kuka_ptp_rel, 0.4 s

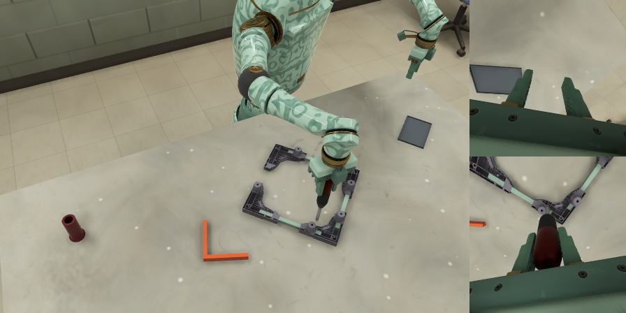R joints 120 59 -106 57 136 -115 65, 562 -543 217, 1 0 -100, 51 86 0, 32. L joints 101 43 -87 101 126 -112 95, 522 199 151, 0 -1 -100, 0 100 -1, 46. Torso joints 236. Base. Camera 774 -1204 1086, -41 51 -75, 78 63 0

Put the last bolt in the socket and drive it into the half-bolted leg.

R: PTP_REL {A1 -0.97, A2 -0.96, A3 0.31, A4 -2.05, A5 -0.29, A6 0.61, A7 -1.39}
R: GRIP(0.0)
